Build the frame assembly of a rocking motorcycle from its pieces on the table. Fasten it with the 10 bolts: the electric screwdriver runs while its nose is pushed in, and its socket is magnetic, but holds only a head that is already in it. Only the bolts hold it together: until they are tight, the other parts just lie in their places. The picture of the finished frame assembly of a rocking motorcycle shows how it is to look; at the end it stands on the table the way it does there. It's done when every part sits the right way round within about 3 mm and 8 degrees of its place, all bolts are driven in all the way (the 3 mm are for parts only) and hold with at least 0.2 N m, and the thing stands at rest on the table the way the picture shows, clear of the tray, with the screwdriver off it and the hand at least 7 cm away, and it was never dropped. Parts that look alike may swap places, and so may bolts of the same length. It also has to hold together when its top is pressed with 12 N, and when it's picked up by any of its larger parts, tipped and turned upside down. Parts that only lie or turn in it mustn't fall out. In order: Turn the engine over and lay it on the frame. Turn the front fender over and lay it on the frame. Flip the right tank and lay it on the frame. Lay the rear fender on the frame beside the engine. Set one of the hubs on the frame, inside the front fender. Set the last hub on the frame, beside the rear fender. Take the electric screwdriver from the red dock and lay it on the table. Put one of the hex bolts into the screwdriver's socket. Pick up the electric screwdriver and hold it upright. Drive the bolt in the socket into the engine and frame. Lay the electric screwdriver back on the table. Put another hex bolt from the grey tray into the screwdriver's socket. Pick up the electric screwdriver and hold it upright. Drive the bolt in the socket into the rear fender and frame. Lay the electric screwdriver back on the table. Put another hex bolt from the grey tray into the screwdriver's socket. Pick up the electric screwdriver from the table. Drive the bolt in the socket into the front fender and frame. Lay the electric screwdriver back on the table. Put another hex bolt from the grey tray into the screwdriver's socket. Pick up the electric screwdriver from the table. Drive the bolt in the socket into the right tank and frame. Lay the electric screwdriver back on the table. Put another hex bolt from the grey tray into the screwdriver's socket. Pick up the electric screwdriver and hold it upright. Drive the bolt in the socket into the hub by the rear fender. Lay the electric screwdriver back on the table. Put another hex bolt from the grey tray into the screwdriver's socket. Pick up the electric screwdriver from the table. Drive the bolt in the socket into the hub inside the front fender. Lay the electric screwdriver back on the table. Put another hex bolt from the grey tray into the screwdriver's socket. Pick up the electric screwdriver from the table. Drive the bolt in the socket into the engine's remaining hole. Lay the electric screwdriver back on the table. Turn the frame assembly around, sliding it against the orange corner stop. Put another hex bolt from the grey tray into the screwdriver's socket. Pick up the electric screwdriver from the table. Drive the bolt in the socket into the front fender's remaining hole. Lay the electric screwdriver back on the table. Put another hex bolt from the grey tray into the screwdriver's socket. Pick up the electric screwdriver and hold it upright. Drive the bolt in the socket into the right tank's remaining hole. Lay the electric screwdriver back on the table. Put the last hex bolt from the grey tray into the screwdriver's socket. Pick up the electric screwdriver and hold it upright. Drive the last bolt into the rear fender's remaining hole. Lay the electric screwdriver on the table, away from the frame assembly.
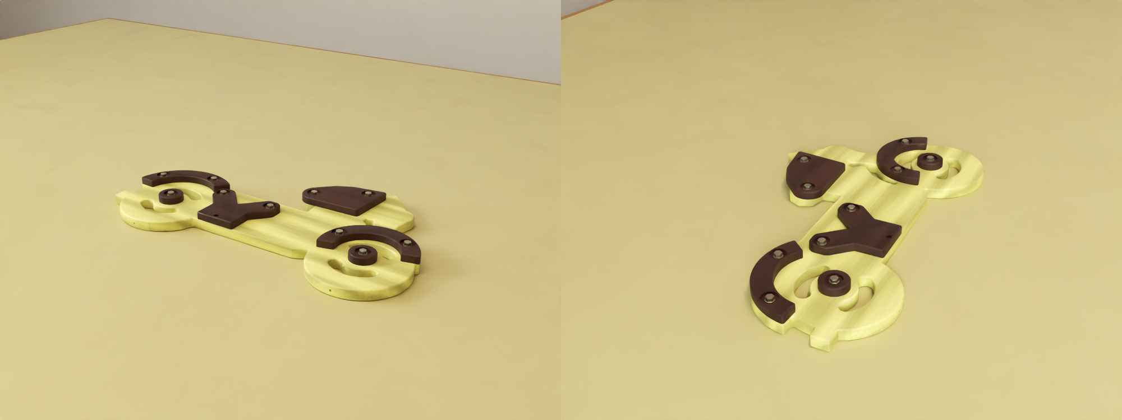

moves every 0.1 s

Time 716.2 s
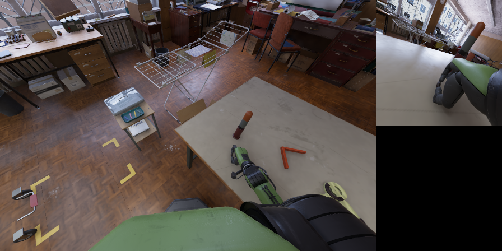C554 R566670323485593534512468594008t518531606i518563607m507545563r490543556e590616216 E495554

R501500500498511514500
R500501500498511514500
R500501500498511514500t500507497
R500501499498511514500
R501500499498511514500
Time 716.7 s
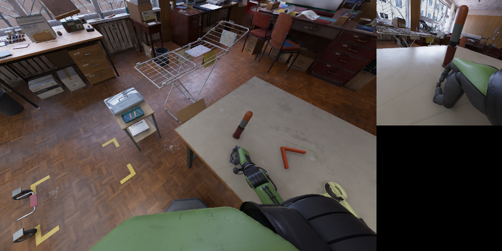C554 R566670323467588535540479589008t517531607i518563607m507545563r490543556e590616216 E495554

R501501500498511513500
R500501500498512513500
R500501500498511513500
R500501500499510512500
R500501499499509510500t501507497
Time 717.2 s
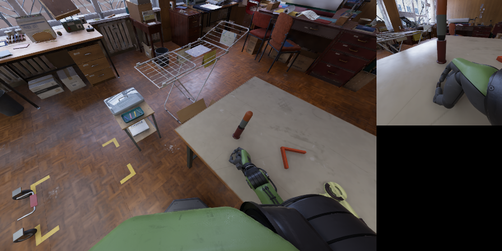C554 R566670323454579540560494580008t517531607i518563607m507545563r490543556e590616215 E495554

R500501499499507508500
R500501500499505506500
hold
hold
hold
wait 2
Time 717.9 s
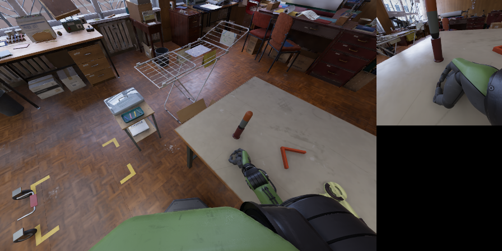C554 R566670323451576543566501575008t517531607i518563607m507545563r490543556e589616215 E495554

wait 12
R500501500
R500502500
R500502500500500501500
R500502500t501507497
hold
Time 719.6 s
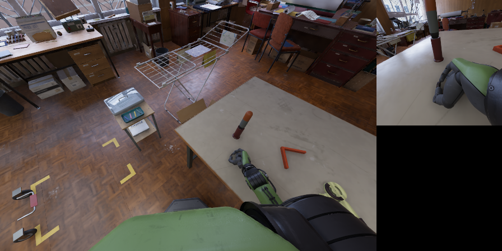C554 R566671323450575543566501575008t518531606i518563607m507545563r490543556e589616215 E495554

R500502500500500500500t500504499i500497499
Rt499500500i500500501
Rt500498500i500502500
Rt500497500i500503500
Rt500495501i500505500m500500501
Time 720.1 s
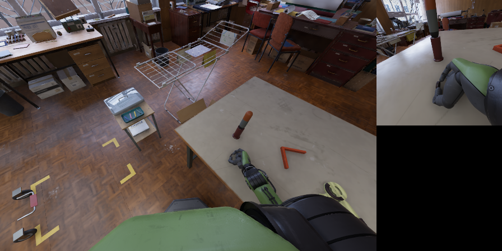C554 R566671323450575543566501575011t517529607i518566607m507545563r490543556e589616215 E495554

Rt499494500i499505500m500499505r500498505
Ri499504500m500499506r500499505
Rm500500506r500499505
Rm500500506r500499505
Rt500499500m500500505r500499505
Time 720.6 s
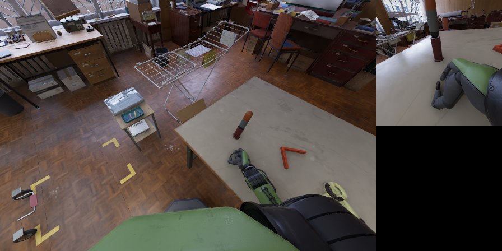C554 R566671323450575543566501575018t517524606i517570608m507544572r490541563e589616215 E495554

hold
hold
hold
hold
hold
hold
Rm500500501
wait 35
R499499500500500499500
R498498501498499497500
R496497503496499494500
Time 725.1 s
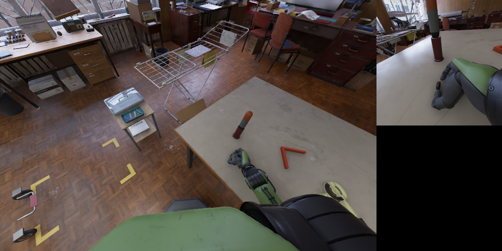C554 R565671323451577542566501575019t517523606i517570608m507544574r490540566e588617215 E495554

R495496505494498491500
R494496505492498489500
R494496505491498489500
R494497505491498490500
R495498504492498492500
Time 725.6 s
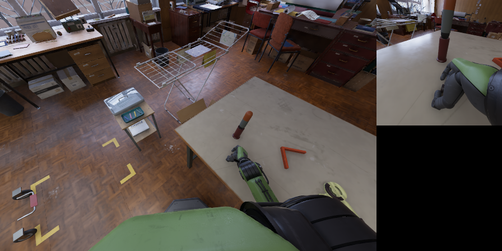C554 R563670325465589529563499577019t517523606i517570608m507544574r490540566e582622220 E495554

R496500503494498495500
hold
hold
hold
Rt501505500i501495500
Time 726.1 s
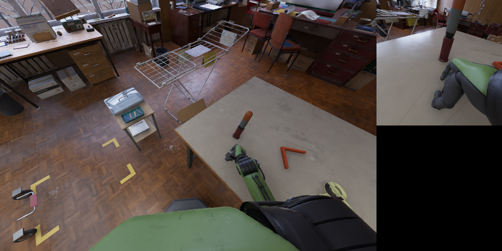C554 R562670326469592524562500578019t517523606i517570608m507544574r490540566e580624223 E495554

hold
Ri500495500
Rt500502500i500495500
Ri500495500
Rt500502500i501495500
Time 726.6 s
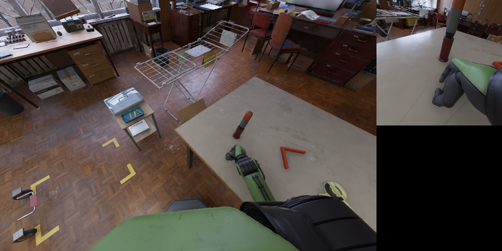C554 R562670326469592524562500578010t517529607i518562608m507544574r490540566e580624223 E495554

Rt500503500i501495500
Rt500504500i500496500
Rt500504500i500497500
Rt500504500
Rt500503500
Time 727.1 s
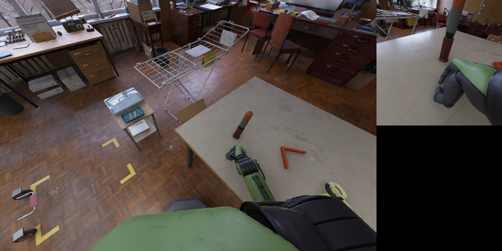C554 R562670326469592524562500578001t517534607i518557608m507544574r490540566e580624223 E495554

Rt500503500
Rt500500499i500498499m500500499
Rt501502498i501496498m500500497r500500498
R500499500499500499500t501504497i501494497r500500497
R501499499499499498500t501505498m500500497r500500497
R502500499498498497500t499500501i499503502m499500502r500500502
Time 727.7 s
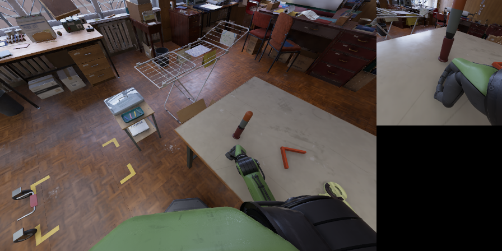C554 R563670326470592523562500579000t518539604i519552605m507544571r490541563e580624223 E495554

R503500498498498497500
R502500498498498497500i499504502
R502500498498498497500t500499501m500500501
R502500498497498496500
R503499498497498496500
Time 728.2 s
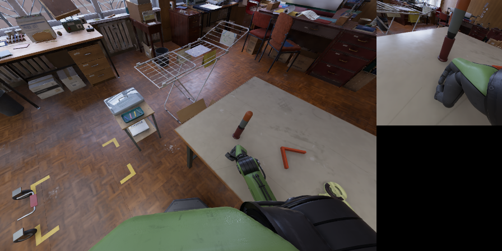C554 R564670325474595518559500581000t517537606i519556608m506544574r490541566e580624224 E495554

R502499498498498497500
R502500498498497497500
R502500498497497497500
R502500498497498497500
R502499499498498498500
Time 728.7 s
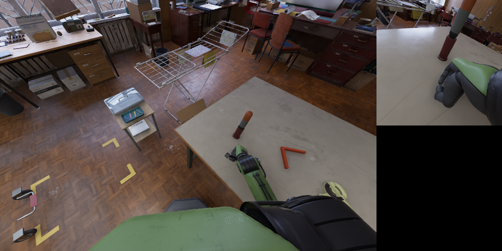C554 R565670323480597513555500583000t517537606i519556608m506544574r490541566e581624225 E495554

R501500499
hold
R500500500500500500500
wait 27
Rt500497500i500504500
R501498499499498498500t500489500i499512500
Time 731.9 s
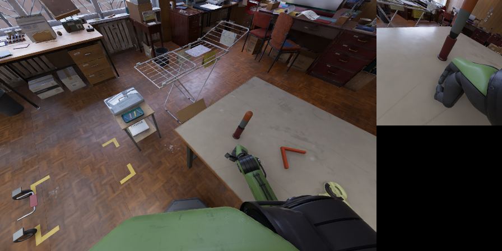C554 R566670323481597512555500584000t517537606i519557608m506544574r490541566e581623225 E495554

R503496498498495495500t499489499i498513500
R505494497497492492500t499490501
R507493496496490490500t499495501i499504500
R507492495496490490500
R507493496497490490500t500499500
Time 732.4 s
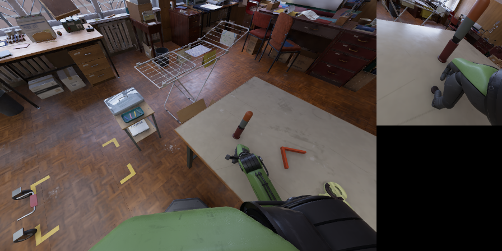C554 R569667321493600505542498591018t516524607i517570608m506544574r490541566e584622225 E495554

R505498497497492493500
R504502498498495495500
R501503499
R500502499
R500501500500500500500
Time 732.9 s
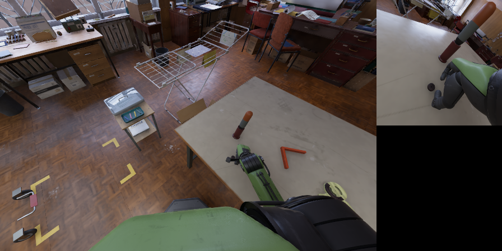C554 R571667320500600502535498594019t517524607i517570608m506544574r490541566e585622225 E495554

R500500500
hold
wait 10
R498504501
R494511502499499501500
R493516502499499502500
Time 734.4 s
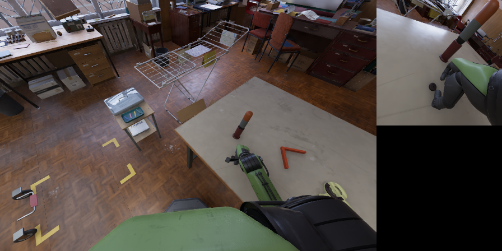C554 R570669321500600502534499594019t517524607i517570608m506544574r490541566e583623225 E495554

R494517502499499501500
R497513500499499501500
R499506500
hold
Rt501504499i501496500
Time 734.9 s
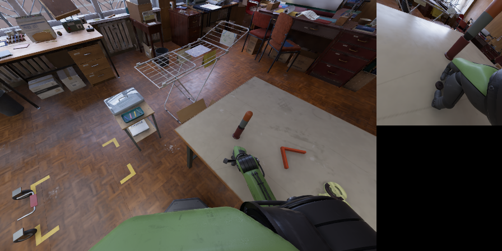C554 R568674321498600501533500594019t517524607i517570607m506544574r490541566e580624226 E495554

Rt500503499i500498500
Rt501505499i501496499m500500498r500500498
Rt501506498i501495498m500500497r500500497
Rm500500497r500500497
R500500500t500504499i500496499m500500497r500500497
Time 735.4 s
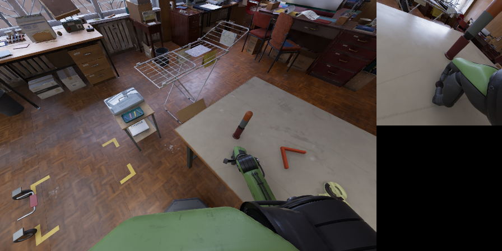C554 R568674321498600500533500594009t518531605i518564606m506544571r490541563e580624226 E495554

Rt500503500i500497500m500500497r500500497
Ri500496500m500500497r500500497
Rt501504499m500500497r500500497
Rt501505499i501495499m500500497r500501497
Ri501494498m500500497
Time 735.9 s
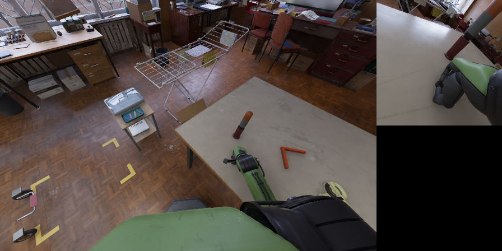C554 R568674321498600501533500594008t518531606i518564607m506544566r490541558e580624226 E495554

Rt500505498m500500497r500501498
Rr500501498
Rm500501498
Rr500501499
hold
R500498500500500500500i501495498
R500494500
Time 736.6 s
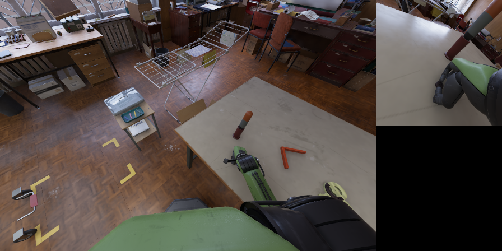C554 R568674321498600501533500594008t517531606i518564607m506545563r490543556e580624226 E495554

R500487500501500499500t501504499
R500481499
R500479499502499498500t500504499
R500479500502497498500
R499485500502497498500i501497499
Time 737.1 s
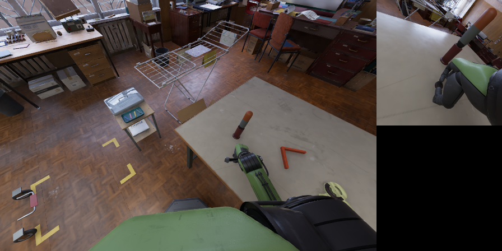C554 R568665321501600503531496595008t517531606i518563607m506545563r490543556e583622225 E495554

R499493500
Ri500497499
Ri500496499
hold
hold
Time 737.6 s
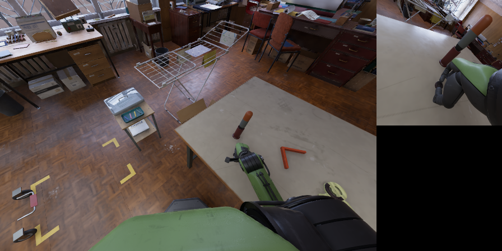C554 R568663321502600504530495595008t517531606i518563608m506545563r490543556e584622225 E495554

Ri501496498r500500501
Rm500500501
hold
hold
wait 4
Rt501505498
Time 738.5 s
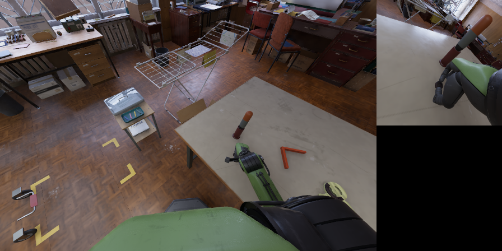C554 R568663321502600504530495595008t517531607i518563608m506545564r490543557e584622225 E495554

hold
hold
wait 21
R500499500
R500497500
R500496501
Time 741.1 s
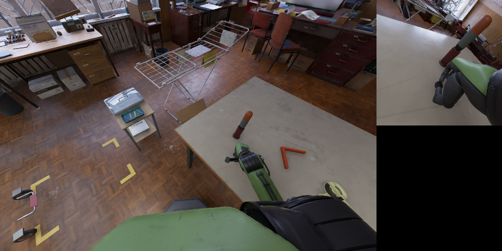C554 R568662321502600504530495595008t518531607i518563608m506545564r490543557e584622225 E495554

hold
R500499500500500500500
hold
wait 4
R501500500 B500500496
R504500497500502500500 B500500486
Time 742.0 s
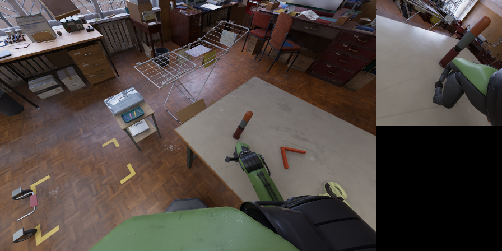C554 R568662321502600505530495595008t518531607i518563608m506545564r490543557e585622225 E495554

R511500493500503500500 B500500471
R517500488500505500500 B500500456
R521500484500506500500 B500500444
R520499484500506500500 B500500434
R518499487500505500500 B500500427
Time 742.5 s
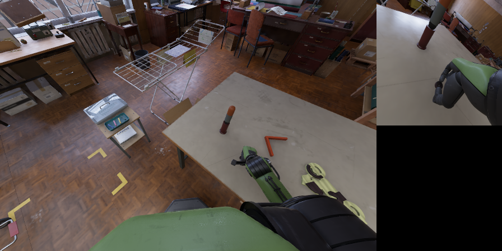C554 R577662315502600504538495592008t518531607i518563608m506545564r490543557e595614222 E495554

R514499490500504500500 B500500424
R509500493500503500500 B500500423
R504500496 B500500426
R500499500 B500500431
R496499504500499500500 B500500439
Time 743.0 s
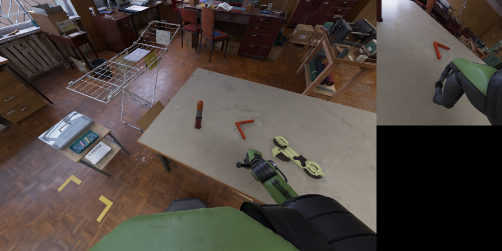C554 R581662312502600504542496591008t518531607i518563608m506545564r490543557e601609220 E495554

R491500508500498500500 B500500449
R487500511500496499500 B500500461
R483500513500495499500 B500500476
R480500515500494500500
R478500515500494500500
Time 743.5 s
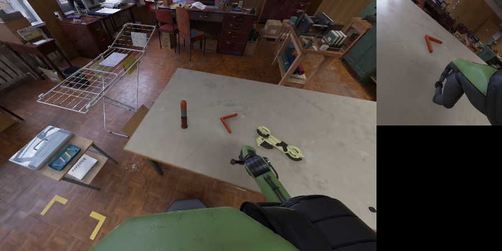C554 R574662317502600504536495593008t518531607i518563608m506545564r490543557e591617223 E495554

R482500513500495500500
R489500508500497500500
R495500503500498500500
hold
hold
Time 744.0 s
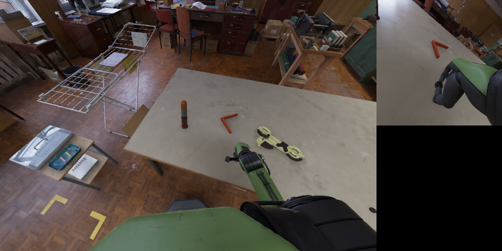C554 R568662321502600504530495595008t518531607i518563608m506545564r490543557e584622226 E495554

hold
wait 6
R504500505500501500500
R511501513500504499500
R520503522500507498500
R528503529500509498500
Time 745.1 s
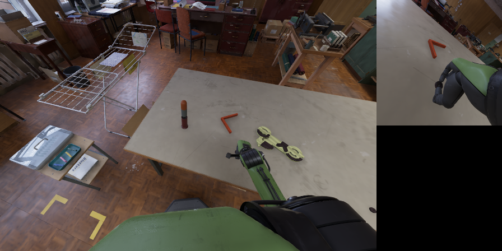C554 R573662326503600504535495594008t518531607i518563608m506545564r490543557e585622231 E495554

R534502533500511498500
R538500536500513498500
R540499536500515499500
R542498535500516499500
R543498533499517500500
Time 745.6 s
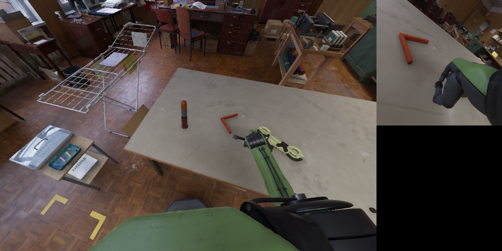C554 R592663344506600502557494582008t518531607i518563608m506545564r490543557e588621249 E495554

R542498530499517501500
R541499526498518502500
R539499522498518502500
R536499519498518503500
R533499517499518504500
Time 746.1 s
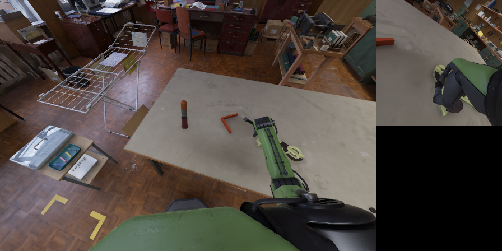C554 R611663358502600497580500560008t518531607i518563607m506545564r490543557e588616270 E495554

R531499514499517504500
R531498512499517504500
R528501509499516504500
R524505507501515504500
R518510504502511504500
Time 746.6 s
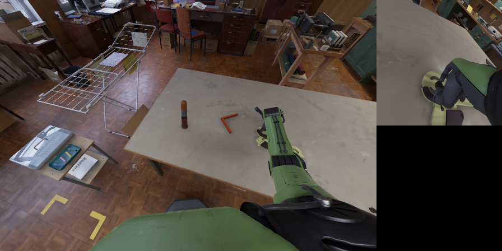C554 R626665365493600496594508534008t518531607i518563607m506545564r490543557e587607286 E495554

R510513501
R503511500501501501500
R500506499
hold
hold
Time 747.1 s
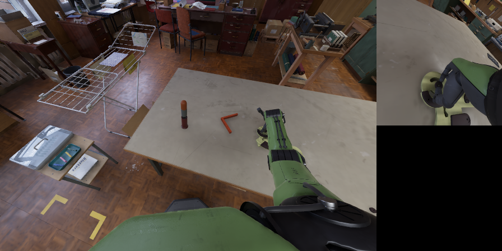C554 R628669365490599498595510529008t518531607i518563607m506545564r490543557e586605289 E495554

hold
hold
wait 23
R499502500
R498505501
R499505501500500501500
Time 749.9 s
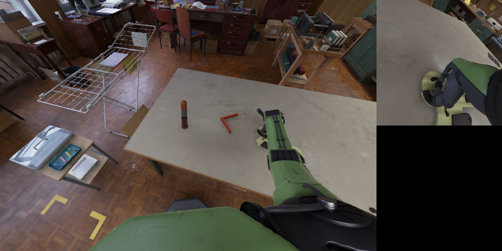C554 R628670365490599499595510530008t518531607i518563607m506545564r490543557e586605289 E495554

R500503501
R500502500
R499502499
R499502499
hold
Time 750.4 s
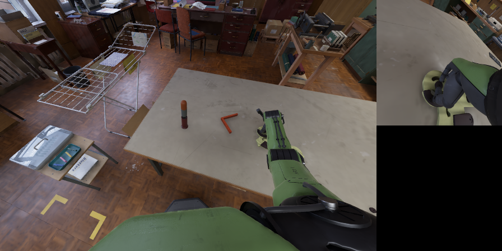C554 R628671365489599499595511530008t518531607i518563607m506545564r490543557e586605290 E495554

R500501500
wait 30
Rt500507496i500494498
R500500500t501508496i501493498
Rt500509496m500500499r500500499
Rt500508496
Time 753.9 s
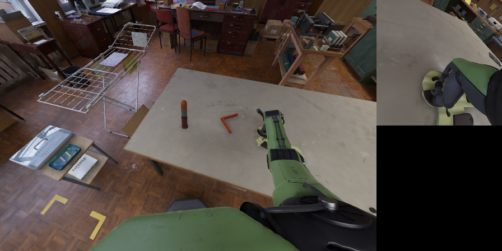C554 R628671365489599499595511530008t518531606i518563608m506545564r490543556e586605290 E495554

Rt500504498i500497498
Rt500499500i500500499m500500501r500500501
Rt500498500i499502500m500500501r500500501
Rt500497501i499503500
Rt500497500i500503500
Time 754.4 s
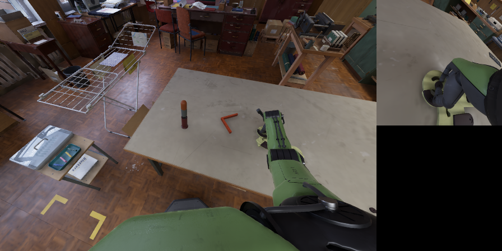C554 R628671365489599498595511530011t517530606i518565607m506545564r490543557e586605290 E495554

Rt500499500i500501500m500499503r500499503
Rt500496500i500503501m500499506r500499505
Rm500500506r500499505
Rm500500506r500499505
Rm500500505r500499504
